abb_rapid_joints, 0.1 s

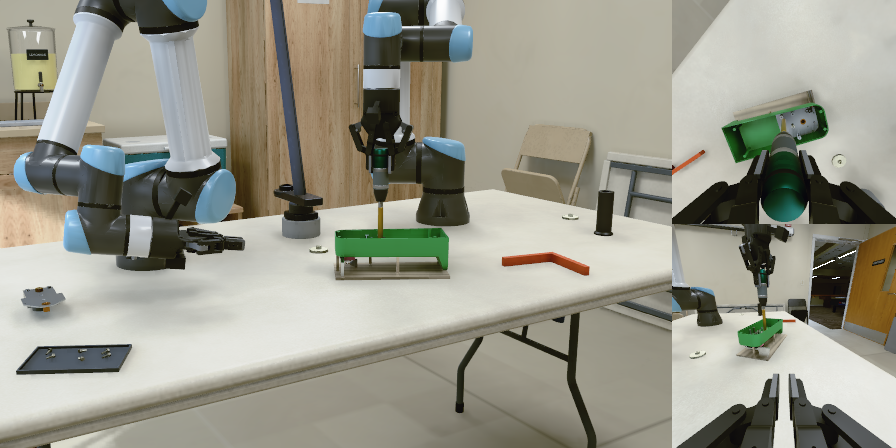R joints -55 12 138 72 43 9, 399 -366 109, 23 96 -15, 97 -23 0, 10. L joints 39 9 97 106 90 -7, 404 -27 240, 2 -1 -100, -71 -71 0, 33. Camera 1699 -909 452, -84 50 -21, 51 86 0
T_ROB_R: MoveAbsJ [-55.5,11.8,137.6,71.9,42.6,9.3], vmax, fine, tool0;
T_ROB_R: g_MoveTo 10.0;
T_ROB_L: MoveAbsJ [38.5,8.8,96.6,106.4,89.6,-6.5], vmax, fine, tool0;
T_ROB_L: g_MoveTo 32.9;

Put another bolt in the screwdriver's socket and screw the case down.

T_ROB_L: MoveAbsJ [38.5,8.8,96.6,106.4,89.5,-6.6], vmax, fine, tool0;
T_ROB_L: g_MoveTo 23.0;
